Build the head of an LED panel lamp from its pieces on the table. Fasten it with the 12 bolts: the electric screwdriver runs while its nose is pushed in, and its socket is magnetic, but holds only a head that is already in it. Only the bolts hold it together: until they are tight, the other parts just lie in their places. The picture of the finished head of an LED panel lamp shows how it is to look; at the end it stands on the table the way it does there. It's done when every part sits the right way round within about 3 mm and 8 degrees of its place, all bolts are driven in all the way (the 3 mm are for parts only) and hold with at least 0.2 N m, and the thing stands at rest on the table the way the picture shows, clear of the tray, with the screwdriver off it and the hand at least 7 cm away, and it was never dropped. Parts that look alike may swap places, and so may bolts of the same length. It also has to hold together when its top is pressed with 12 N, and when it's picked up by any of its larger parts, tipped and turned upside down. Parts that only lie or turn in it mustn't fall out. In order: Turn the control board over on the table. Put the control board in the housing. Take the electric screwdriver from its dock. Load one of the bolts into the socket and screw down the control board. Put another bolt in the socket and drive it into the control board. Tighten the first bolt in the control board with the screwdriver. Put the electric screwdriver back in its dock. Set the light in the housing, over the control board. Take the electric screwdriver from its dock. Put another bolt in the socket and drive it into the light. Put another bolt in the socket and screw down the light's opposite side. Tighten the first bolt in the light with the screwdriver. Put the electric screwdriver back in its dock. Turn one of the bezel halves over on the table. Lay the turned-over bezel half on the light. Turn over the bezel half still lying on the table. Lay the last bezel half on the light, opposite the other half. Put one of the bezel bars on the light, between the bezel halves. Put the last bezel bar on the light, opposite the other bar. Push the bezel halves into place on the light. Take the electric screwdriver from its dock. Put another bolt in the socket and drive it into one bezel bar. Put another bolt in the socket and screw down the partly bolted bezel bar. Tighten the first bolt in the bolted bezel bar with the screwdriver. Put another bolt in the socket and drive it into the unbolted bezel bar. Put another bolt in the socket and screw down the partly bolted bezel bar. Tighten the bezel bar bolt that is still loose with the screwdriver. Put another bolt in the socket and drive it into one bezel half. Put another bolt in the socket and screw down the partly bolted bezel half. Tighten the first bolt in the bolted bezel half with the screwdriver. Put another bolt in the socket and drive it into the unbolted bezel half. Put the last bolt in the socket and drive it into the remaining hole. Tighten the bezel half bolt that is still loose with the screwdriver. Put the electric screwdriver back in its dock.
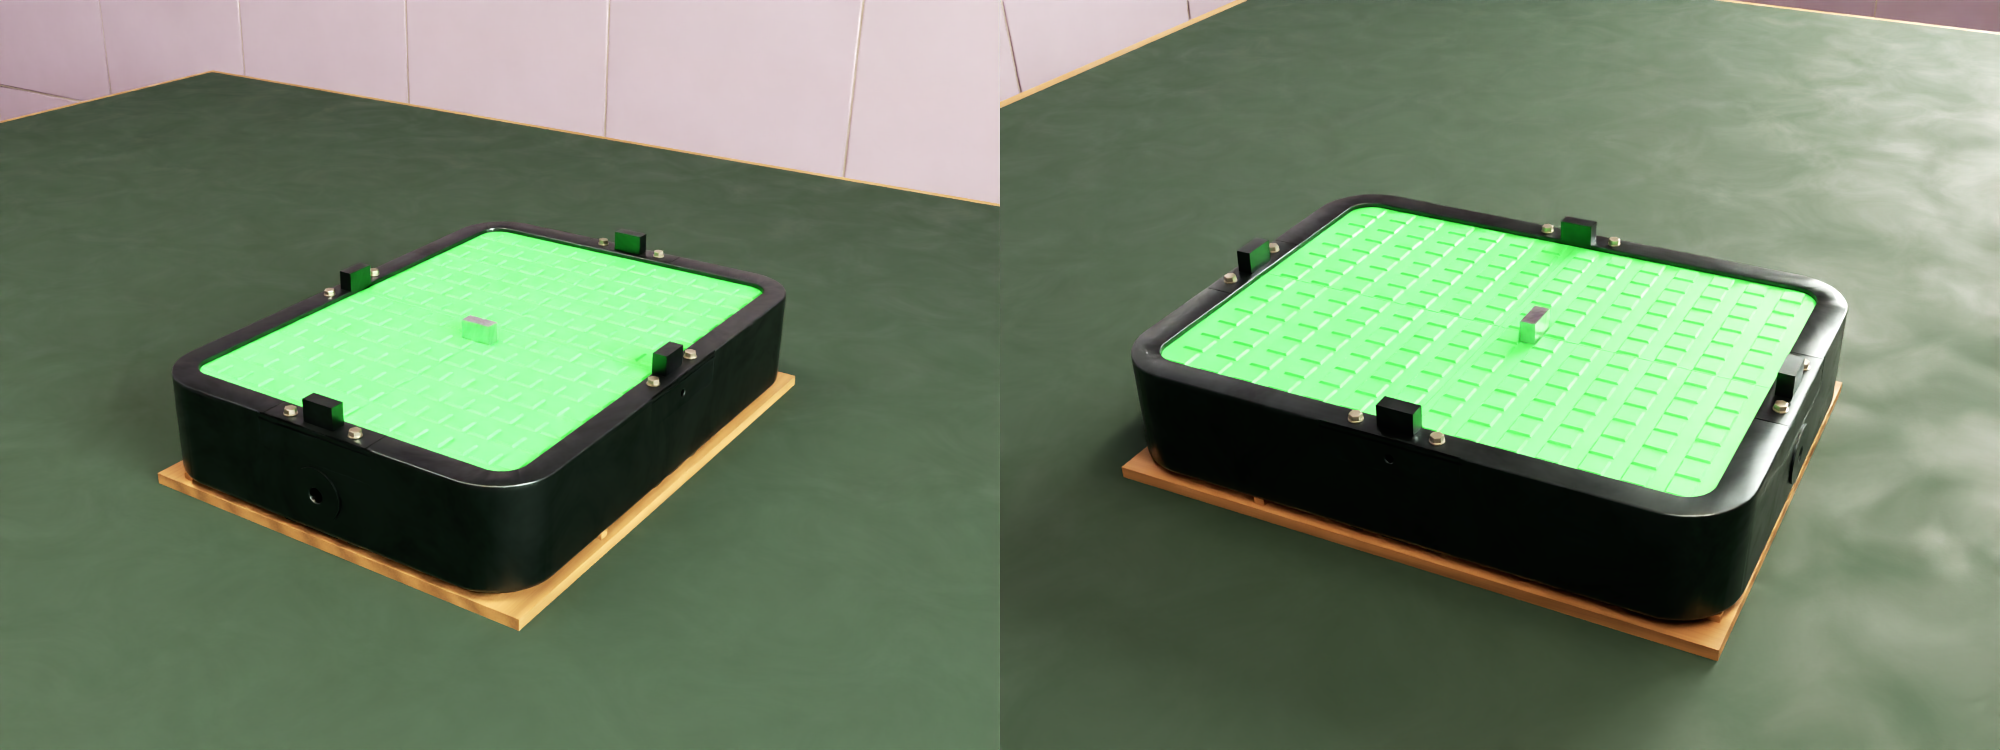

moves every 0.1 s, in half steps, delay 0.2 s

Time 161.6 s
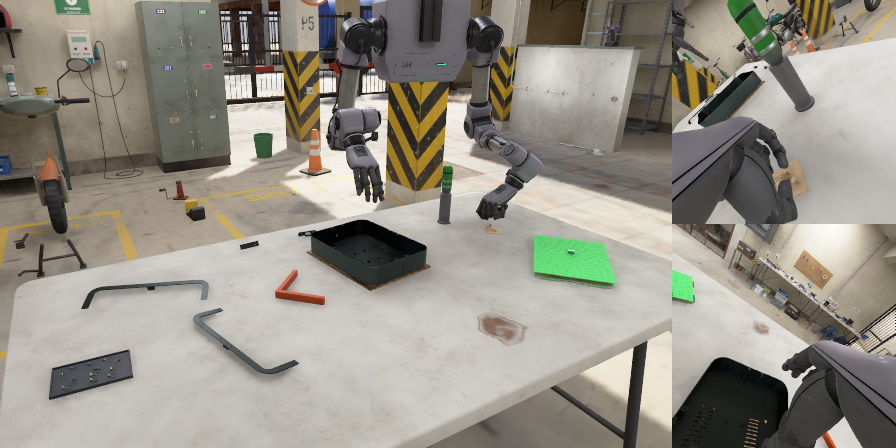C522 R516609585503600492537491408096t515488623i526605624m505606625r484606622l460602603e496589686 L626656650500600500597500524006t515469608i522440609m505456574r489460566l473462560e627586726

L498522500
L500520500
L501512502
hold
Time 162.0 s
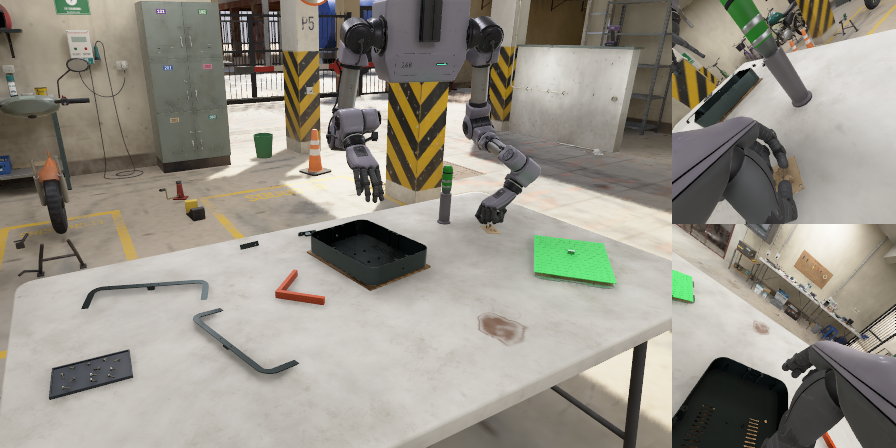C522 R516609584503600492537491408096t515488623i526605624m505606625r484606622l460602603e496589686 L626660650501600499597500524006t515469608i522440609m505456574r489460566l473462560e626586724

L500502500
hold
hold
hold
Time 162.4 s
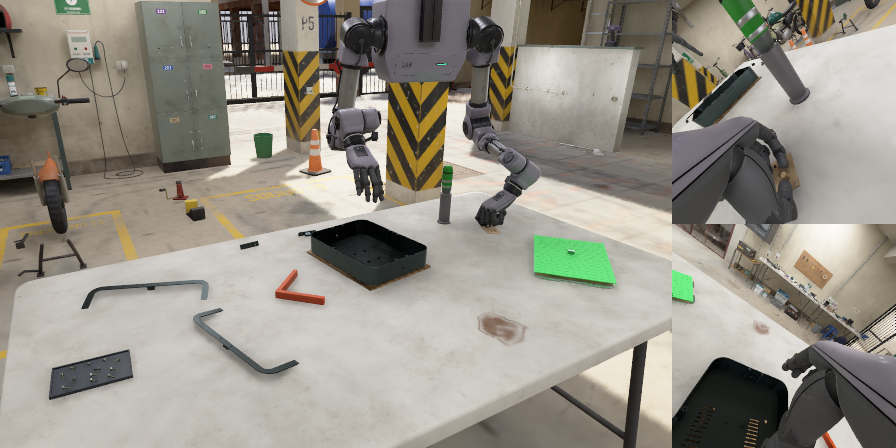C522 R516609585503600492537491408096t515488623i526605624m505606625r484606622l460602603e496589686 L626662650501600499597500524006t515469608i522440609m505456574r489460566l473462560e625586724

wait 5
L500502500
hold
hold
hold
hold
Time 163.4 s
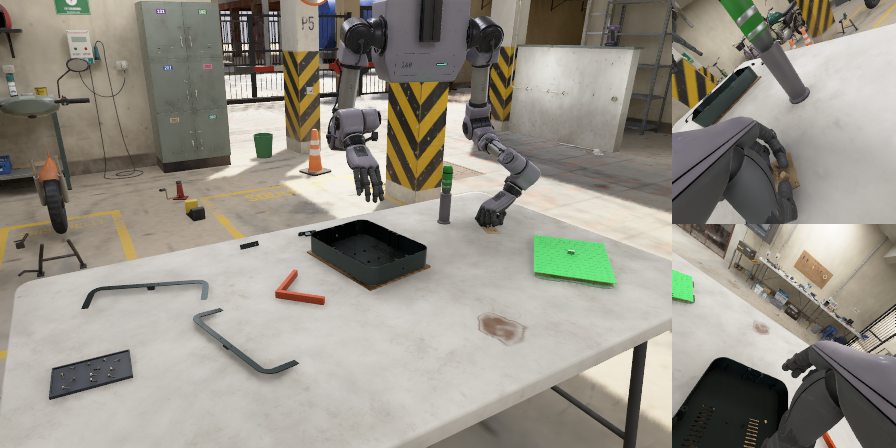C522 R516609585503600492537491408096t515488623i526605624m505606625r484606622l460602603e496589686 L626662650501600499597500524006t515469608i522440609m505456574r489460566l473462560e625586724

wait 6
L500502500
hold
Li500499500
hold
hold
Lt500500501
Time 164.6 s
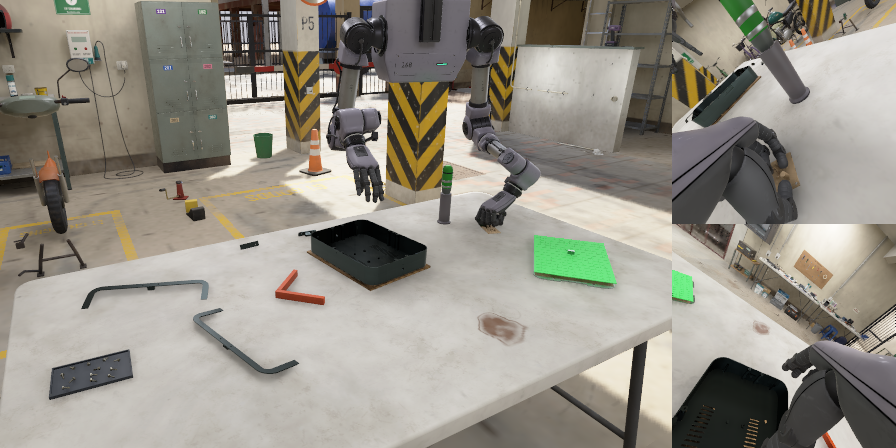C522 R516609585503600492537491408096t515488623i526605624m505606625r484606622l460602603e496589686 L626662650501600499597500524006t515468608i522439609m505456574r489460566l473462560e625586724

hold
Li500500501
hold
hold
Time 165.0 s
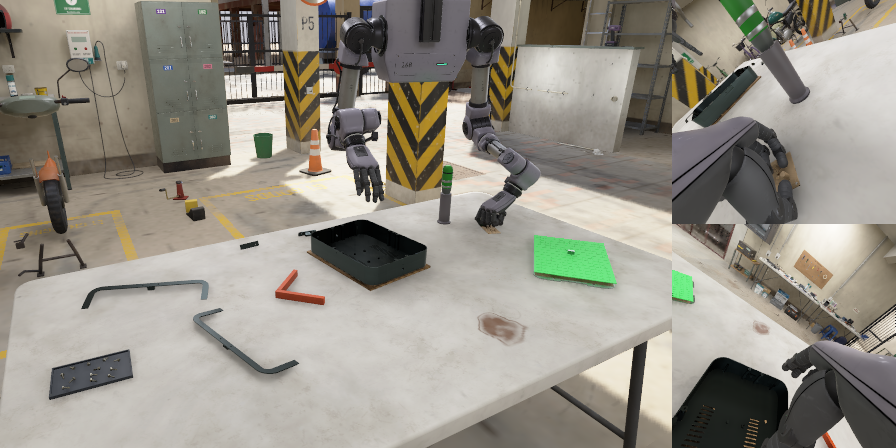C522 R516609585503600492537491408096t515488623i526605624m505606625r484606622l460602603e496589686 L626662650501600499597500524006t515468608i522439609m505456574r489460566l473462560e625586724

hold
Lt500498500i500502500
Lt501498499i500503499m500500499l500500499
L500502502t501495498i500505497m500500497r500500498l500500498
Lt501494498i500506497r500500497l500500497
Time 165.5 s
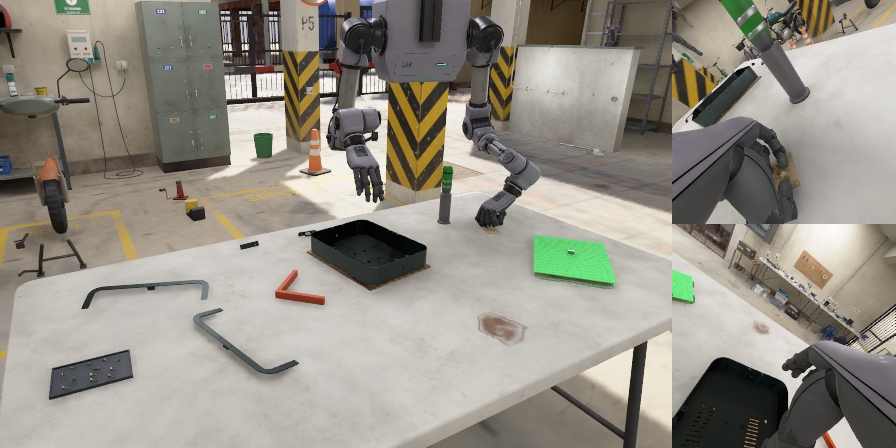C522 R516609584503600492537491408096t515488623i526605624m505606625r484606622l460602603e496589686 L626662650501600499597500524004t515467608i522440610m505456574r489460566l473462560e625586724

Lt499501501i500498501m500500501r500500501l500500501
Li500497502
Lt500501500i500500501m500500501r500500501l500500501
Lt501496498i500505498m500500497r500500498l500500498
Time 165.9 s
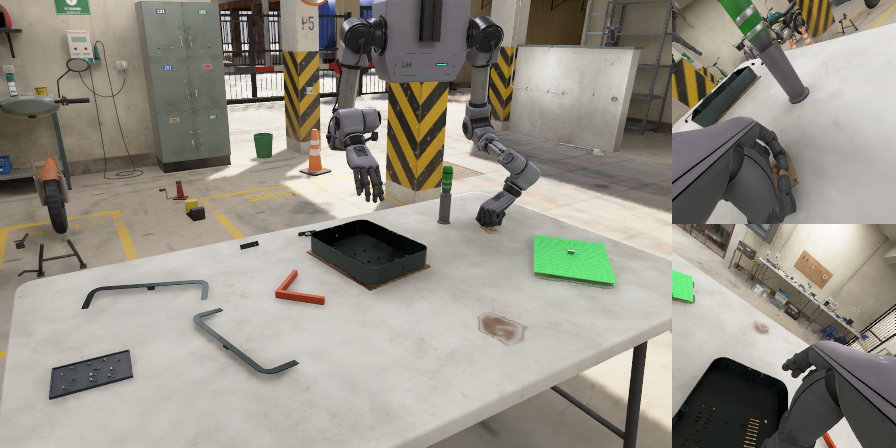C522 R516609585503600492537491408096t515488623i526605624m505606625r484606622l460602603e496589686 L626662650501600499597500524000t516464608i522443608m505456573r489460565l473462559e625586724

L500500500t501494498i500506497r500500497
Li500505498m500500497r500500497l500500498
Lt500496499m500500497r500500497l500500498
Lt500496499m500500497r500500497l500500498
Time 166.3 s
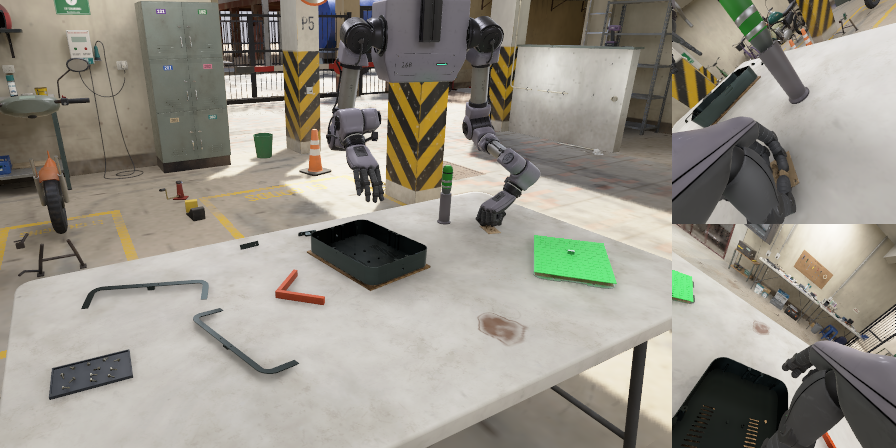C522 R516609585503600492537491408096t515488623i526605624m505606625r484606622l460602603e496589686 L626662650501600499597500524000t516463607i522445608m505456571r489460563l473462557e625586724

Lt501495498i500505498m500500497r500500497l500500498
Lm500500497r500499497l500500498
Lt501495498m500500497r500499497l500499498
Lm500500497l500499498
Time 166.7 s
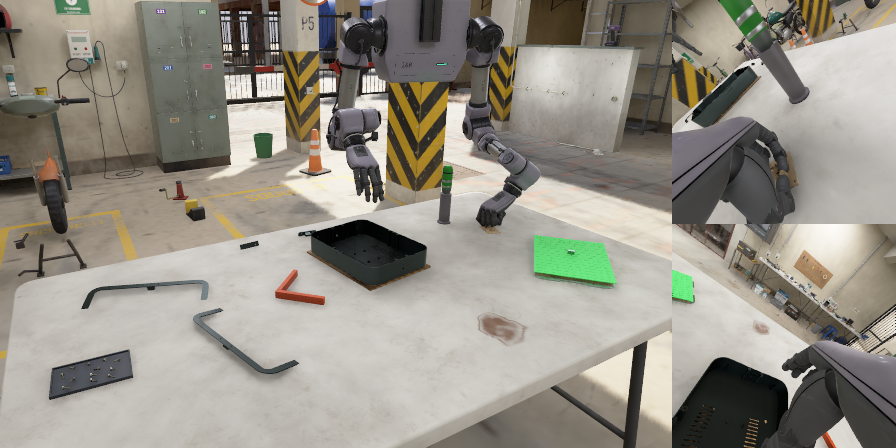C522 R516609584503600492537491408096t515488623i526605624m505606625r484606622l460602603e496589686 L626662650501600499597500524000t515462607i522446608m505456567r489460559l473462555e625586724

Lr500499498l500499498
Lm500499498l500499498
Lr500499499
Ll500499499
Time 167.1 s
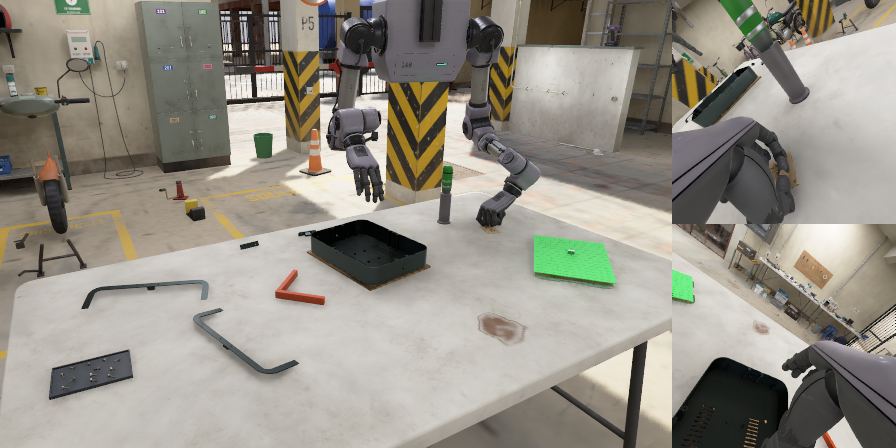C522 R516609584503600492537491408096t515488623i526605624m505606625r484606622l460602603e496589686 L626662650501600499597500524000t515462607i522446608m505455563r488458556l472460551e625586724

Lr500499500
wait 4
L500498500
L500496500
L500492500500500498500
L500488502i500505497
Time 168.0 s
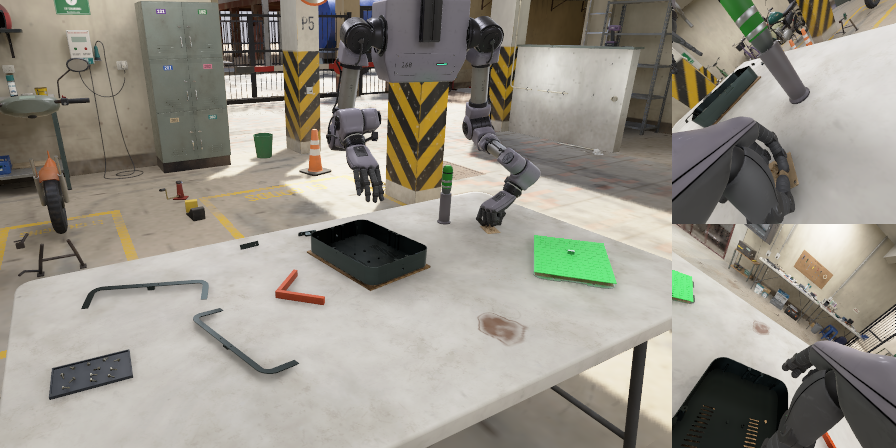C522 R516609584503600492537491408096t515488623i526605624m505606625r484606622l460602603e496589686 L626662650501600499597500524000t515462607i522446609m505455563r488457556l472460551e625586724

L500482502t502494498
L502476500
L502470499
L500470498
